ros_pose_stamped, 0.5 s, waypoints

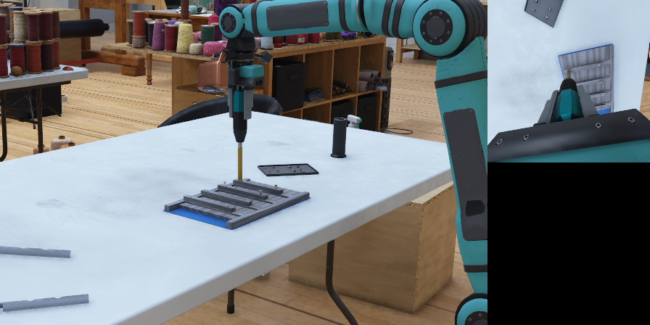R 764 -91 196, -3 0 -100, -100 3 3, 33. Base. Camera -322 1526 572, 54 -81 -25, -83 -56 2
pose: {position: {x: 0.7642, y: -0.0908, z: 0.1959}, orientation: {x: 0.697, y: -0.717, z: -0.009, w: 0.009}}
gripper: {position: 0.0335}
base: {forward: 0.0000, left: 0.0000, turn_left: 0.000}

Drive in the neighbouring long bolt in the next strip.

pose: {position: {x: 0.7640, y: -0.0909, z: 0.2059}, orientation: {x: 0.698, y: -0.716, z: -0.008, w: 0.009}}
gripper: {position: 0.0235}
